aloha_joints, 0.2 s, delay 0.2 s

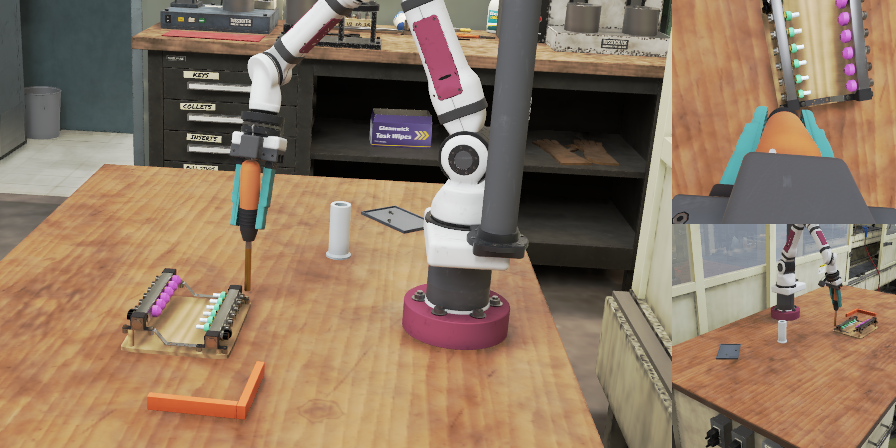R joints 17 18 118 10 54 -121, 343 -28 152, 9 28 -96, 96 -29 0, 32. Camera 150 1472 652, 3 -95 -31, -100 -5 5
[0.293, 0.313, 2.065, 0.169, 0.942, -2.120, 0.40]

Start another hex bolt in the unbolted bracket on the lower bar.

[0.379, 0.236, 2.052, 0.134, 0.994, -1.970, 0.00]
